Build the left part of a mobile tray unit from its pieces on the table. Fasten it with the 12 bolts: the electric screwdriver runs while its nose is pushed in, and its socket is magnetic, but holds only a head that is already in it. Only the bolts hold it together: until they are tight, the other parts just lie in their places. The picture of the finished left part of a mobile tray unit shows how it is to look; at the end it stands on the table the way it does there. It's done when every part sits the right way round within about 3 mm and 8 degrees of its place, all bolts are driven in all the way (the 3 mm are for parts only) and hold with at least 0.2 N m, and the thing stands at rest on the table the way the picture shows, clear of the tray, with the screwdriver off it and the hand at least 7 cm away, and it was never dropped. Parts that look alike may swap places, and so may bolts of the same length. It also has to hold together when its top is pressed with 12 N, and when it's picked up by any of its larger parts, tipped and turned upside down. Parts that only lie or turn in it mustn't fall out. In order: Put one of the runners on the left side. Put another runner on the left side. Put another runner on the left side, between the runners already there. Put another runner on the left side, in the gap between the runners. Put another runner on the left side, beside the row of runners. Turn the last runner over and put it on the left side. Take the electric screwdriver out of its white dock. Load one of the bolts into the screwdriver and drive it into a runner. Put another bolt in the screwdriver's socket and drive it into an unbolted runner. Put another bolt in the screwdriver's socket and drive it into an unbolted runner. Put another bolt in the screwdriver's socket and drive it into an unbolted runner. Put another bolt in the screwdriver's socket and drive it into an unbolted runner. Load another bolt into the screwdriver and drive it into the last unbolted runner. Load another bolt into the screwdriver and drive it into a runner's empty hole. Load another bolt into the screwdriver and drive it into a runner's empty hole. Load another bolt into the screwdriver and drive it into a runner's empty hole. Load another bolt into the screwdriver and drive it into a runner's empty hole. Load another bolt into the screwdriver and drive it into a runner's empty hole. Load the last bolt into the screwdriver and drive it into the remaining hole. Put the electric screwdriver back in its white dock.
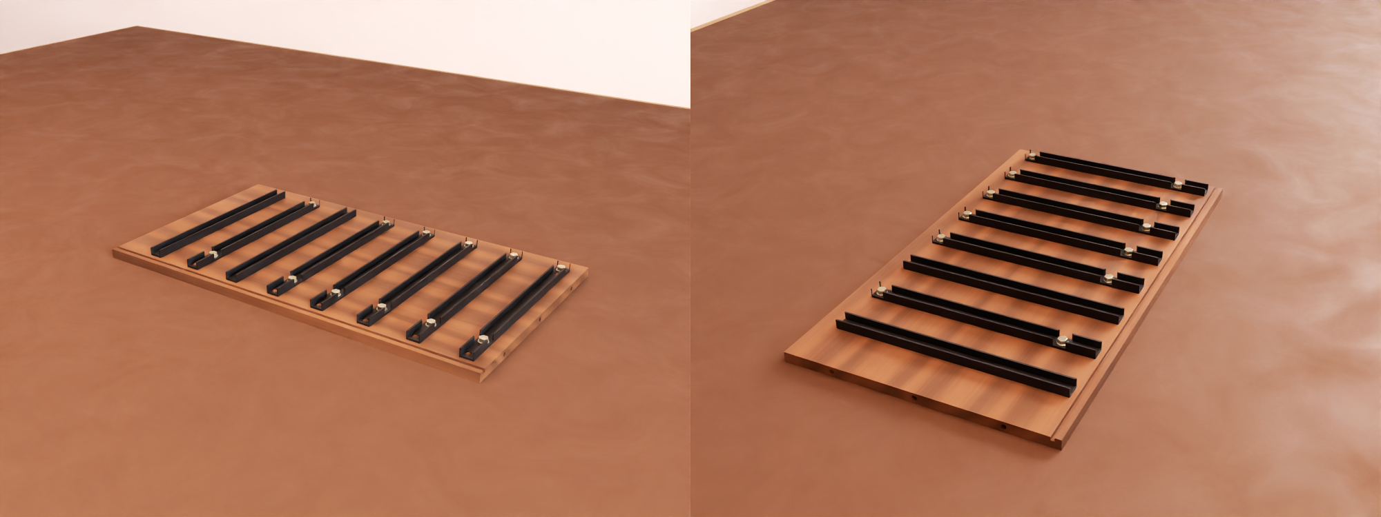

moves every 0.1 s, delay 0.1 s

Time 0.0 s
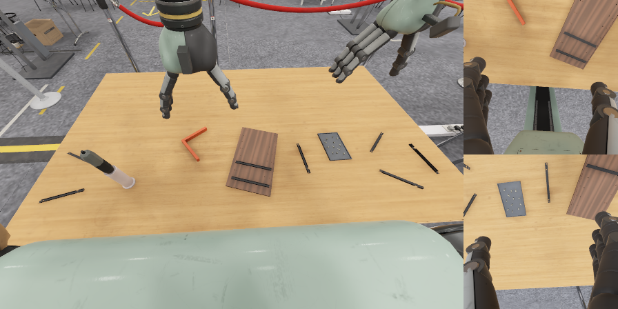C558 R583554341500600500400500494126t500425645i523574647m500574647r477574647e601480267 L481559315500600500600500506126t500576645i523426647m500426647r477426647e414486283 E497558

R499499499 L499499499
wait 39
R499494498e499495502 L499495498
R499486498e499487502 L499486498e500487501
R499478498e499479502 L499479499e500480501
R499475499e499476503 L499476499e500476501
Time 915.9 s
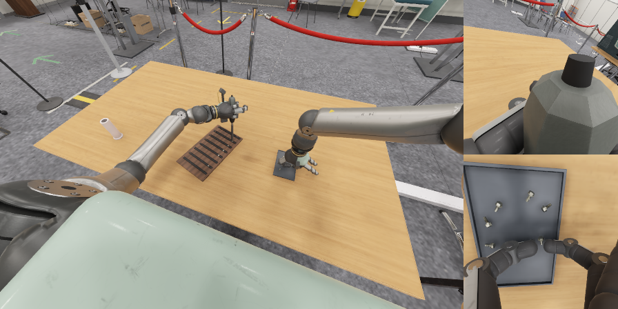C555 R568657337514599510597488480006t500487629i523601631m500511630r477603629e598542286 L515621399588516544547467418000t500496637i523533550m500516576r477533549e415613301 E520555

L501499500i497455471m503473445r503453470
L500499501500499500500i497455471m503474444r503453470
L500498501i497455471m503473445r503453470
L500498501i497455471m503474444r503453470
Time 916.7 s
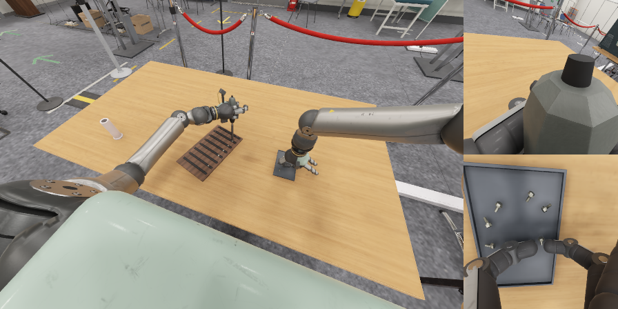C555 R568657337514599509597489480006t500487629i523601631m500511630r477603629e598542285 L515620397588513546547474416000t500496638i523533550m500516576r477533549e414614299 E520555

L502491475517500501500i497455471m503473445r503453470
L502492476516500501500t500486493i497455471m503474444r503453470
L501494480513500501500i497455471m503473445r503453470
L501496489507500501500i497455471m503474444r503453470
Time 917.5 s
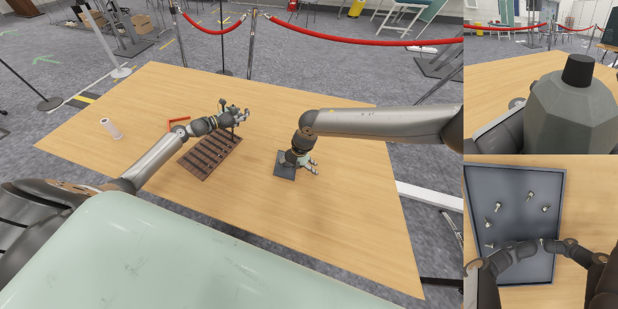C555 R568658337514599510597488480006t500487629i523601631m500511630r477603629e598542286 L516616385588501548548500412000t500496638i523533550m500516576r477533549e409619288 E520555

Li497455471m503473445r503453470
Li497455471m503474444r503453470
Lt500486492i497455471m503473445r503453470
L501499499i497455471m503474444r503453470
L501501498i497455471m503473445r503453470
L501503498i497455471m503474444r503453470
L501506498i497455471m503473445r503453470
L501509499i497455471m503474444r503453470
L501510499i497455471m503473445r503453470
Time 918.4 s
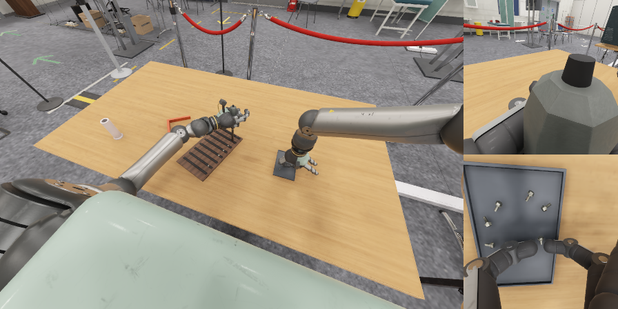C555 R568657337514599510597489480006t500487629i523601631m500511630r477603629e598542286 L516617386588501548548500412000t500495636i523533550m500516576r477533549e409619288 E520555

L501511498i497455471m503474444r503453470
L500512498t500487494i497455471m503473445r503453470
L500513498i497455471m503474444r503453470
Li497455471m503473445r503453470
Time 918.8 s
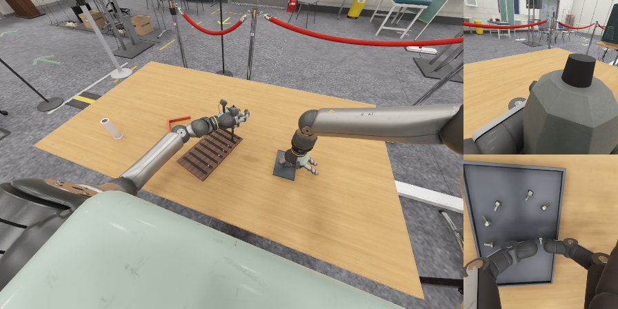C555 R568658338514599510597489480006t500487629i523601631m500511630r477603629e598542287 L516618386588503548548500412000t500496637i523533550m500516576r477533549e409619289 E520555

Li497455471m503474444r503453470
L499512497501501498500i497455471m503473445r503453470
Li497455471m503474444r503453470
Li497455471m503473445r503453470
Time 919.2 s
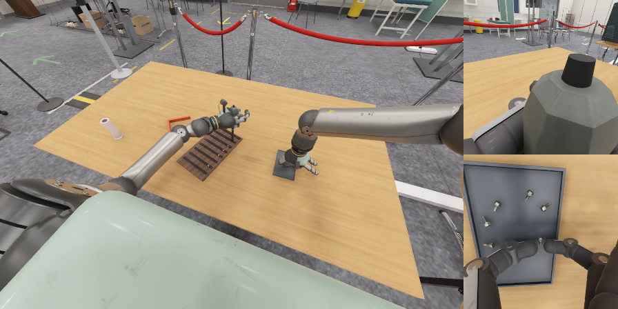C555 R568658338514599510597489480006t500487629i523601631m500511630r477603629e598542286 L516618386588503548548500412000t500496637i523533550m500516576r477533549e409619289 E520555

Li497455471m503474444r503453470
Li497455471m503473445r503453470
Li497455471m503474444r503453470
Li497455471m503473445r503453470
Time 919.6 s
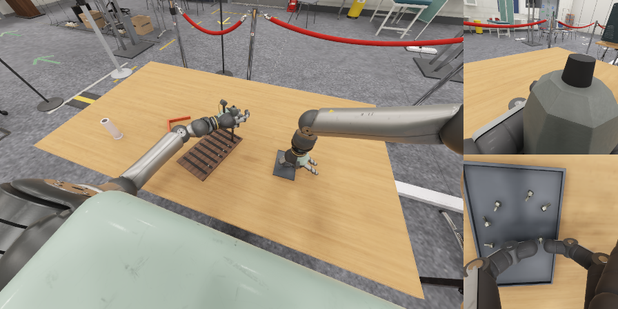C555 R568658338514599510597489480006t500487629i523601631m500511630r477603629e598542286 L516618386588503548548500412000t500496637i523533550m500516576r477533549e409619289 E520555

Li497455471m503474444r503453470
Li497455471m503473445r503453470
Li497455471m503474444r503453470
Li497455471m503473445r503453470
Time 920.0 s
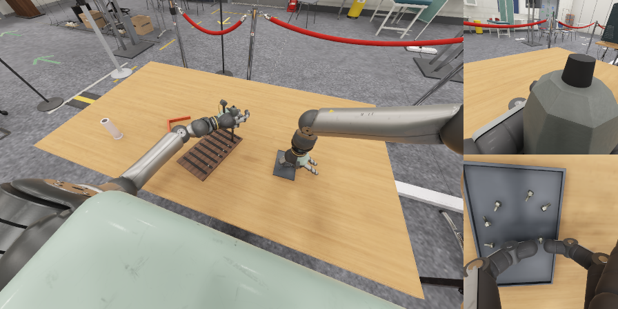C555 R568658338514599510597489480006t500487629i523601631m500511630r477603629e598542286 L516618386588503548548500412000t500496637i523533550m500516576r477533549e409619289 E520555

Li497455471m503474444r503453470
Li497455471m503473445r503453470
Li497455471m503474444r503453470
Li497455471m503473445r503453470
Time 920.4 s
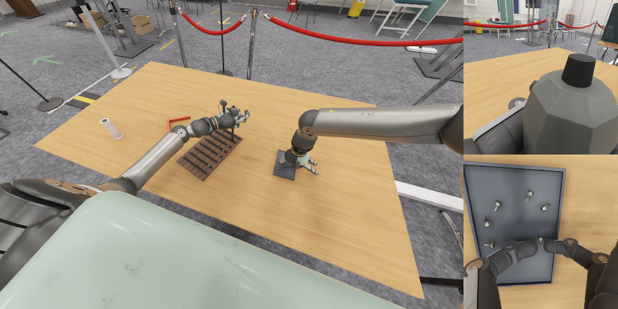C555 R568657338514599510597489480006t500487629i523601631m500511630r477603629e598542286 L516618386588503548548500412000t500496637i523533550m500516576r477533549e409619289 E520555

Li497455471m503474444r503453470
Li497455471m503473445r503453470
Li497455471m503474444r503453470
Li497455471m503473445r503453470
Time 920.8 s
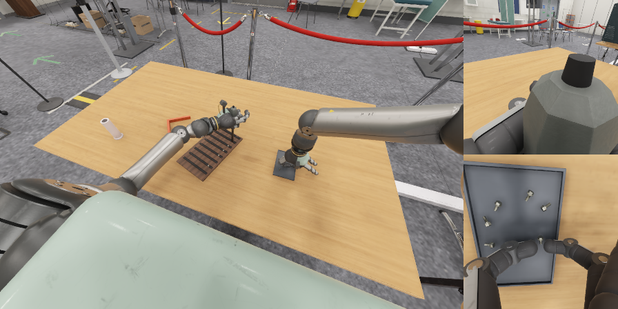C555 R568657338514599510597489480006t500487629i523601631m500511630r477603629e598542286 L516618386588503548548500412000t500496637i523533550m500516576r477533549e409619289 E520555

Li497455471m503474444r503453470
Li497455471m503473445r503453470
Li497455471m503474444r503453470
Li497455471m503473445r503453470
Li497455471m503474444r503453470
Li497455471m503473445r503453470
Li497455471m503474444r503453470
Li497455471m503473445r503453470
Li497455471m503474444r503453470
Li497455471m503473445r503453470
Li497455471m503474444r503453470
Li497455471m503473445r503453470
Li497455471m503474444r503453470
Li497455471m503473445r503453470
Li497455471m503474444r503453470
Li497455471m503473445r503453470
Li497455471m503474444r503453470
Li497455471m503473445r503453470
Li497455471m503474444r503453470
Ri500502498 Li497455471m503473445r503453470
Rt500504500m500497500 L499506499500500498500i497455471m503474444r503453470
R501501500t500505500m500496500e502506499 L498501500500500497500i497455471m503473445r503453470
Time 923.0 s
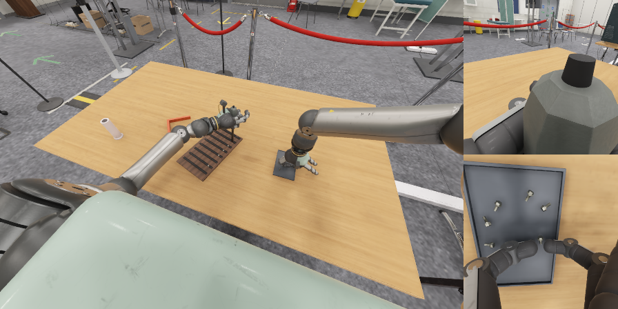C555 R568657338514599510597489480006t500487629i523601631m500511630r477603629e598542286 L516618386588503548548500412000t500496637i523533550m500516576r477533549e409619289 E520555

R501502500m500496500 L494498503498500494500i497455471m503474444r503453470e501500500
Rt500504500m500495500 L488498507494500491500i497455471m503473445r503453470
Rt500499500i500502498m500499499 L484500511491501488500i497455471m503474444r503453470
Rt500501499i500500499m500496498r500497503 L482503513489501486500i497455471m503473445r503453470
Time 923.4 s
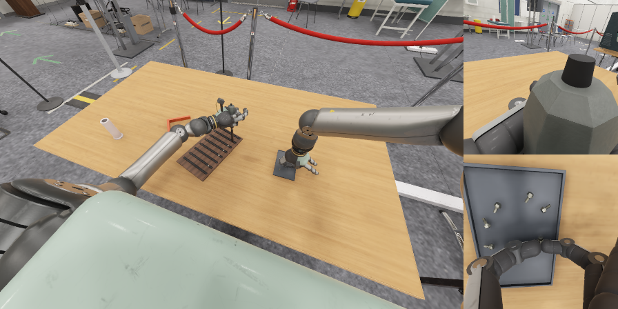C555 R569658338514599510597489480000t500492628i523600631m500507631r477603629e599543286 L513617388588499548548492413000t500496637i523533550m500516576r477533549e409619289 E520555

Rt500502499i500497503m500495497r500494505 L482504515488500486500i497455471m503474444r503453470
Ri500495504r500494505 L482506516488500486500i497455471m503473445r503453470
R500496498i500496503r500494505e503505498 L483507515488500486500i497455471m503474444r503453470
R500490498i500496503r500494505 L484508514489500487500i497455471m503473445r503453470e510503504
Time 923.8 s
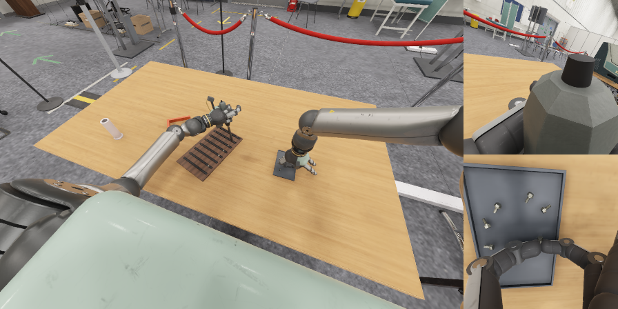C555 R569658338514599510597489480000t500492628i523596635m500507630r477598633e599543286 L506618395587490549543468416000t500496637i523533550m500516576r477533549e412620289 E520555

R500485500i500496503r500494505e504496498 L486507512491500489500i497455471m503474444r503453470
R499482501i500496503r500496503 L489506508493500491500i497455471m503473445r503453470
R500489498 L493504505495500493500i497455471m503474444r503453470
Ri500499500 L496500503497499496500i497455471m503473445r503453470
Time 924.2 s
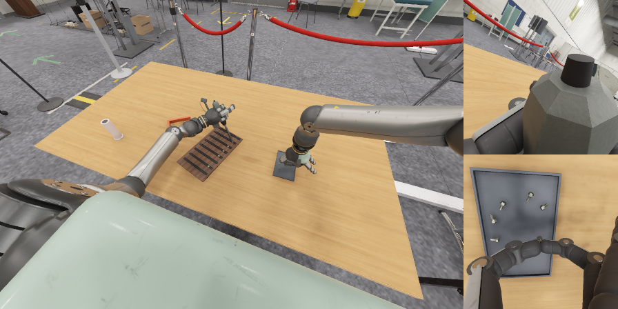C555 R568654338514599510597488480000t500492628i523592638m500506630r477592638e601542284 L499621400585483550536449422000t500496637i523533550m500516576r477533549e415621290 E520555

L498496501499499498500i497455471m503474444r503453470
Ri500499500 L499493500500500499500i497455471m503473445r503453470
Ri500496502 L500493499500500499500i497455471m503474444r503453470
R500499499i500494503 Li497455471m503473445r503453470
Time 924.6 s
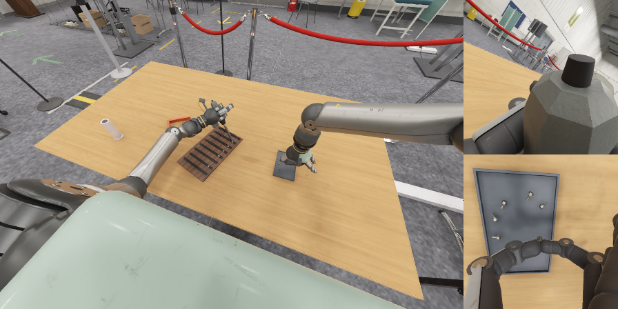C555 R568652337514599509597488480000t500492628i523590639m500506630r477591638e601541284 L498621401584481551534445424000t500496637i523533550m500516576r477533549e416621290 E520555

Ri500494503 Li497455471m503474444r503453470
Li497455471m503473445r503453470
Li497455471m503474444r503453470
Li497455471m503473445r503453470
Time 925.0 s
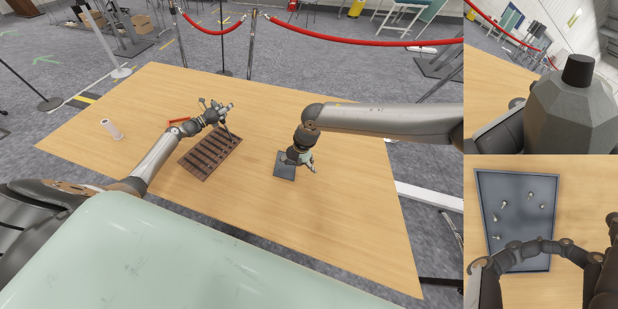C555 R568652337514599510597488480000t500492628i523583643m500506630r477591638e601541284 L498620401584480551534445424000t500496637i523533550m500516576r477533549e416621290 E520555

Ri500499501 Li497455471m503474444r503453470
Li497455471m503473445r503453470
L500498499499500501500i497455471m503474444r503453470
Li497455471m503473445r503453470
Li497455471m503474444r503453470
Li497455471m503473445r503453470
Li497455471m503474444r503453470
Li497455471m503473445r503453470
Li497455471m503474444r503453470
Li497455471m503473445r503453470
Li497455471m503474444r503453470
Lt500487494i497455471m503473445r503453470
Li497455471m503474444r503453470
Li497455471m503473445r503453470
Li497455471m503474444r503453470
Li497455471m503473445r503453470
Li497455471m503474444r503453470
Li497455471m503473445r503453470
Li497455471m503474444r503453470
Li497455471m503473445r503453470
Lt500486493i497455471m503474444r503453470
Li497455471m503473445r503453470
Li497455471m503474444r503453470
Li497455471m503473445r503453470
Li497455471m503474444r503453470
Li497455471m503473445r503453470
Li497455471m503474444r503453470
Li497455471m503473445r503453470
Li497455471m503474444r503453470
Rt500503498 Li497455471m503473445r503453470
Lt500486492i497455471m503474444r503453470
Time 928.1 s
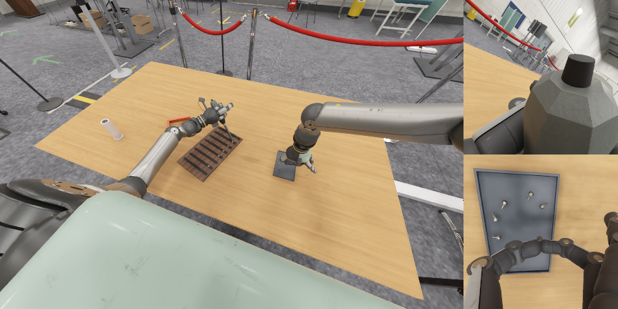C555 R568652337514599509597488480000t500492628i523582643m500506630r477591638e601541284 L498620402584481551534445424000t500496638i523533550m500516576r477533549e416621290 E520555

Li497455471m503473445r503453470
Li497455471m503474444r503453470
Li497455471m503473445r503453470
Rm500496498 Li497455471m503474444r503453470
Li497455471m503473445r503453470
Li497455471m503474444r503453470
Li497455471m503473445r503453470
Lt500487494i497455471m503474444r503453470
Li497455471m503473445r503453470
Li497455471m503474444r503453470
Li497455471m503473445r503453470
Li497455471m503474444r503453470
Li497455471m503473445r503453470
Li497455471m503474444r503453470
Li497455471m503473445r503453470
Li497455471m503474444r503453470
Li497455471m503473445r503453470
Li497455471m503474444r503453470
Li497455471m503473445r503453470
Li497455471m503474444r503453470
Li497455471m503473445r503453470
Li497455471m503474444r503453470
Li497455471m503473445r503453470
Li497455471m503474444r503453470
Li497455471m503473445r503453470
Li497455471m503474444r503453470
Li497455471m503473445r503453470
Li497455471m503474444r503453470
Li497455471m503473445r503453470
Li497455471m503474444r503453470
Li497455471m503473445r503453470
Li497455471m503474444r503453470
Li497455471m503473445r503453470
Li497455471m503474444r503453470
Li497455471m503473445r503453470
Li497455471m503474444r503453470
L501496497i497455471m503473445r503453470
L502491495501500501500i497455471m503474444r503453470
L505483489504500503500i497455471m503473445r503453470
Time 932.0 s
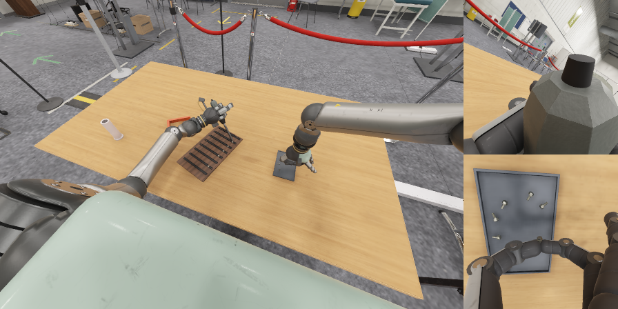C555 R568652337514599509597488480000t500492628i523582643m500506630r477591638e601542284 L498620401584481551534445424000t500496637i523533550m500516576r477533549e416621290 E520555

L509475477510500505500i497455471m503474444r503453470
R500497498500501500500 L515468463516500507500i497455471m503473445r503453470
R497492498501505500500 L522467448522500510500i497455471m503474444r503453470
R494486499501511500500 L527469437526500512500i497455471m503473445r503453470
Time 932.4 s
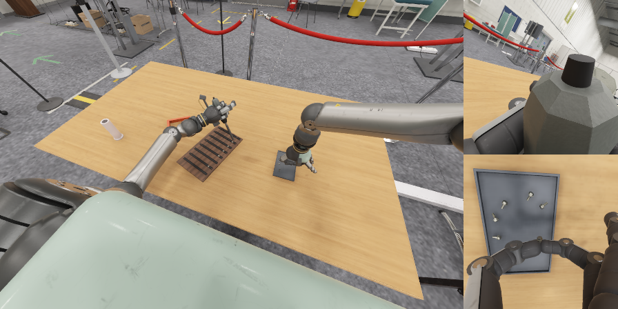C555 R568652337514599509597488480000t500492628i523582643m500506630r477591638e601541284 L502610392585479548537459417000t500496637i523533550m500516576r477533549e412622284 E520555

R490479500501517500500 L531472428529500513500i497455471m503474444r503453470
R486473501501523499500 L532478425530501513500i497455471m503473445r503453470e483499477
R482470500501529499500e478482509 L532486424531501514500i497455471m503474444r503453470
R479470501502532499500e471473510 L532495426531501514500i497455471m503473445r503453470
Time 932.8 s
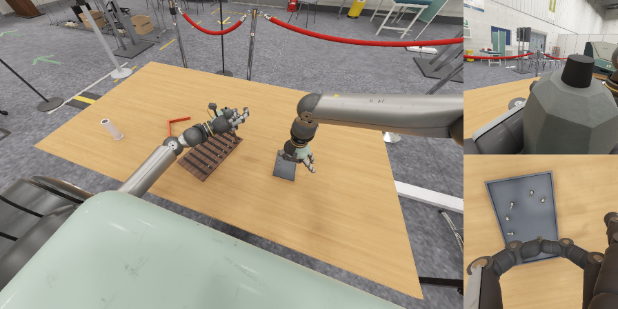C555 R564644338516598507589489456000t500492628i523582643m500506630r477591638e597538286 L514599363589477539541504409000t500496637i523533550m500516576r477533549e405623273 E520555

R478473501502533499500e468475509 L532503428531501513500i497455471m503474444r503453470
R478479501502533499500e469482508 L529510431530501513500i497455471m503473445r503453470
R479483501502533499500e469485507 L527517433531501514500i497455471m503474444r503453470
R479484500502533499500e471487506 L526523435531501514500i497455471m503473445r503453470
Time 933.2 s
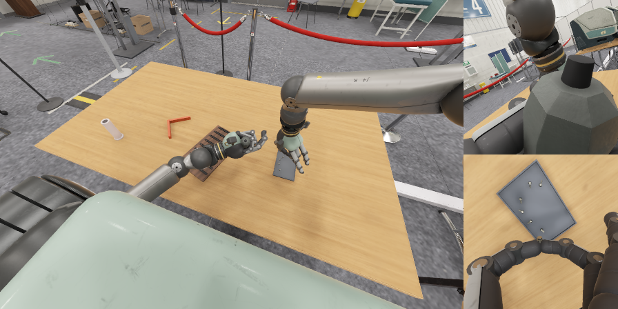C555 R556634338519598502563490423000t500492628i523582643m500506630r477591638e585528289 L527599335593479530537546419000t500496637i523533550m500516576r477533549e401623264 E520555

R479486498502533500500e474490504 L524529439531501514500i497455471m503474444r504453470
R481489498502533500500e475491503 L522532444530501514500i497455471m503473445r504453470
R482491499502533499500 L520537449530500514500i497455471m503474444r504453470
R480492499502533499500e479498503 L518540454530500514500i497455471m503473445r504453470
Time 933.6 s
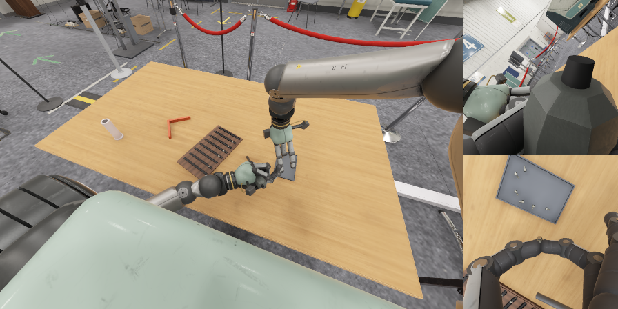C555 R546627339520598495511492401000t500492628i523582643m500506630r477591638e574523291 L539612305597488521521587454000t500496637i523533550m500516576r477533549e401624255 E520555

R480494497501533500500 L515537463526501513500i497455471m503474444r504453470
R479494497502533500500e483499502 L512531471522501511500i497455471m503473445r504453470
R480497497502532499500 L507521482515501507500i497455471m503474444r504453470
R481499496502533499500e489504503 L503512489509501505500i497455471m503473445r504453470
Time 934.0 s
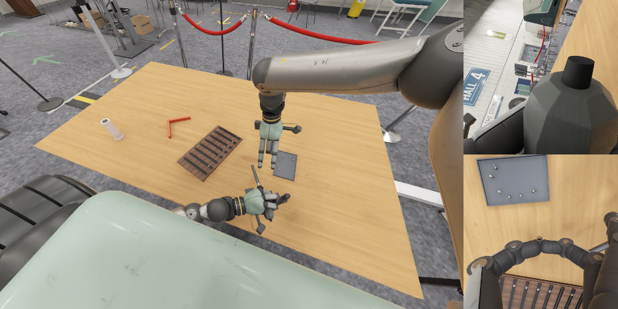C555 R536624338516598488462495408000t500492628i523582643m500506630r477591638e566522292 L546629289598498518504600492000t500496637i523533550m500516576r477533549e403626249 E520555

R481502495502533500500e492504503 L501504496504500503500i497455471m503474444r504453470
R481505495502533499500 L501501499i497455471m503473445r504453470
R480510496502533499500e496514504 Li497455471m503474444r504453470
R481513495502531500500e497512503 Li497455471m503473445r504453470
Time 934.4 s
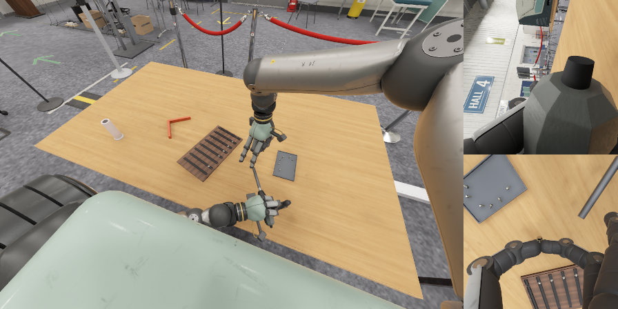C555 R527625336511598484422498437000t500492628i523582643m500506630r477591638e563525294 L546633287598500518501600500000t500496637i523533550m500516576r477533549e404626248 E520555

R484515491502528500500 Li497455471m503474444r504453470
R487515487502523500500 Li497455471m503473445r504453470
R492510485501516500500 Li497455471m503474444r504453470
R496506485500510500500 Li497455471m503473445r504453470
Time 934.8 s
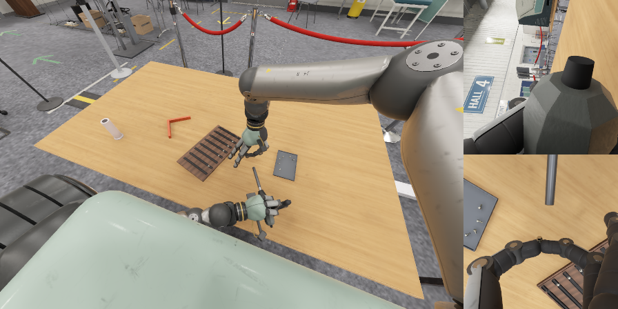C555 R520631333505599484403500474000t500492628i523582643m500506630r477591638e564530295 L546632287598500518500600500000t500496637i523533550m500516576r477533549e404626248 E520555

R500502488m500496499 Li497455471m503474444r504453470
R501500491 Li497455471m503473445r504453470
Li497455471m503474444r504453470
Li497455471m503473445r504453470
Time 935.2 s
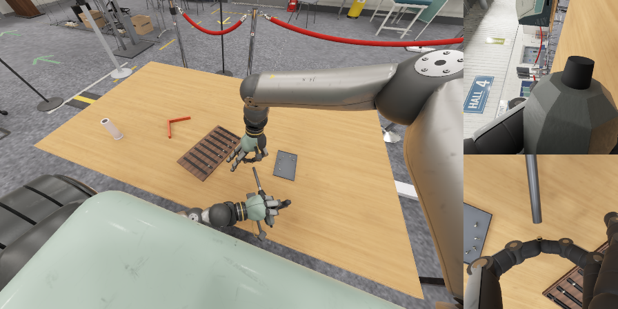C555 R519633328503599484401500483000t500492629i523582643m500506630r477591638e568532295 L546632287598500518500600500000t500496637i523533550m500516576r477533549e404626248 E520555

Li497455471m503474444r504453470
Li497455471m503473445r504453470
Li497455471m503474444r504453470
Li497455471m503473445r504453470
Li497455471m503474444r504453470
Li497455471m503473445r504453470
Li497455471m503474444r504453470
Li497455471m503473445r504453470
Li497455471m503474444r504453470
Li497455471m503473445r504453470
Li497455471m503474444r504453470
R501499498501501500500 Li497455471m503473445r504453470
Li497455471m503474444r504453470
R500499499500500500500 Li497455471m503473445r504453470
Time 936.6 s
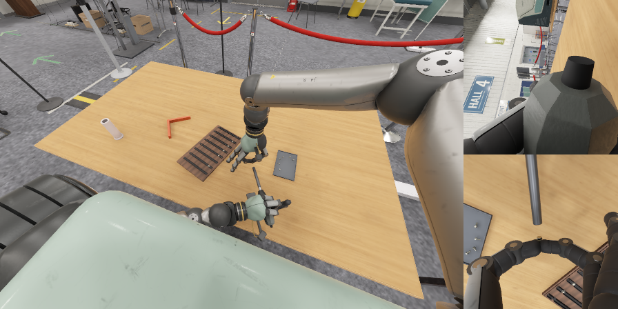C555 R519633328503599484401500483000t500492629i523582643m500506631r477591638e568532295 L546632287598500518500600500000t500496637i523533550m500516576r477533549e404626248 E520555

R500499499 Li497455471m503474444r504453470
Li497455471m503473445r504453470
Li497455471m503474444r504453470
Li497455471m503473445r504453470
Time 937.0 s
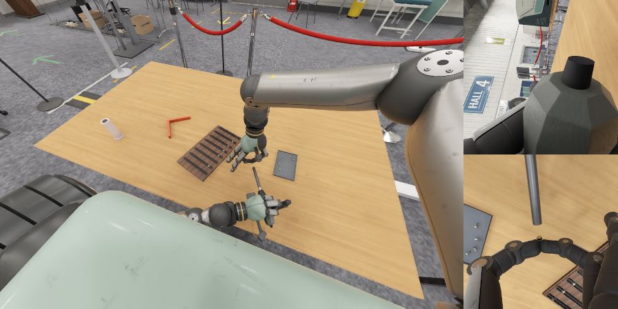C555 R519633328503599484401500483000t500492629i523582643m500506631r477591638e568532295 L546632287598500518500600500000t500496637i523533550m500516576r477533549e404626248 E520555

Li497455471m503474444r504453470
Li497455471m503473445r504453470
Li497455471m503474444r504453470
Li497455471m503473445r504453470
Li497455471m503474444r504453470
Li497455471m503473445r504453470
Li497455471m503474444r504453470
Li497455471m503473445r504453470
Li497455471m503474444r504453470
Lt500487494i497455471m503473445r504453470
Li497455471m503474444r504453470
Li497455471m503473445r504453470
Li497455471m503474444r504453470
Li497455471m503473445r504453470
Li497455471m503474444r504453470
Li497455471m503473445r504453470
Li497455471m503474444r504453470
Li497455471m503473445r504453470
Li497455471m503474444r504453470
Lt500486493i497455471m503473445r504453470
Li497455471m503474444r504453470
Li497455471m503473445r504453470
R501499498m500497498 Li497455471m503474444r504453470
R501500496498500500500i500501499 Li497455471m503473445r504453470
R502501493496500500500r500501499 Li497455471m503474444r504453470
R502501492495500499500t500502498i500502499e493497501 Li497455471m503473445r504453470
R502501492496500499500i500502499 Li497455471m503474444r504453470
